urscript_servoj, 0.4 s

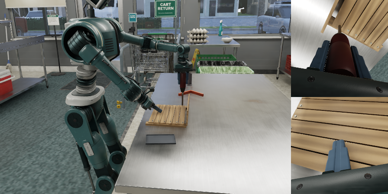R joints 43 -6 -109 80 -9 -73 97, 361 157 33, 72 27 -64, 34 -94 -1, 0. L joints 64 49 -72 89 73 -89 -40, 498 283 180, 0 2 -100, -98 -22 0, 37. Torso joints 477. Base. Camera 482 -1366 631, -13 94 -32, 99 13 -2
servoj([0.7430, -0.0967, -1.9052, 1.4033, -0.1641, -1.2756, 1.7003]) # right
rq_move(255) # right
servoj([1.1220, 0.8482, -1.2506, 1.5494, 1.2683, -1.5488, -0.6897]) # left
rq_move(169) # left
set_torso([0.477])
set_base([0.000, 0.000, 0.0000])

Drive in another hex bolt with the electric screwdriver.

servoj([0.7414, -0.0967, -1.9049, 1.3899, -0.1490, -1.2655, 1.6945]) # right
servoj([1.1055, 0.8414, -1.2553, 1.5331, 1.2591, -1.5281, -0.6974]) # left
rq_move(255) # left
